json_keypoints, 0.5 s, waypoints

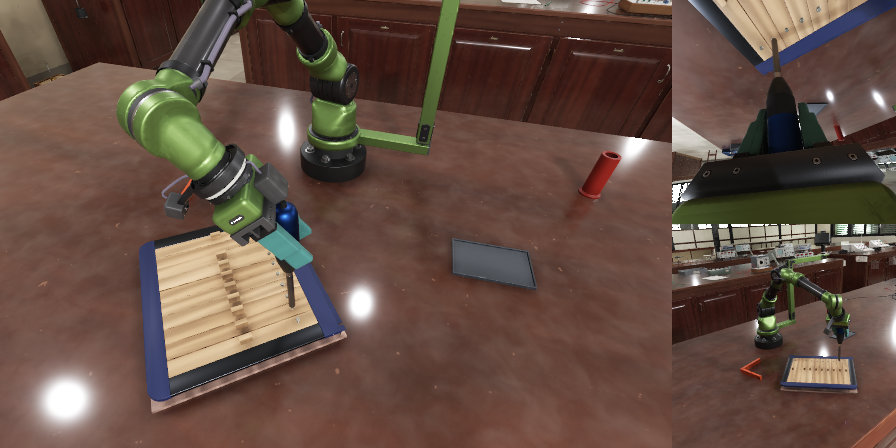R 468 92 172, -23 53 -82, -93 -37 2, 40. Camera 785 231 508, -72 -20 -66, -29 96 2
{"arm": {"points": [495.7, 29.2, 270.2, 496.3, 103.6, 171.5, 440.7, 81.3, 172.5]}}

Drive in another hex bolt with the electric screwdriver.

{"arm": {"points": [495.3, 29.0, 271.3, 492.2, 102.1, 173.0, 445.8, 83.4, 173.3]}}
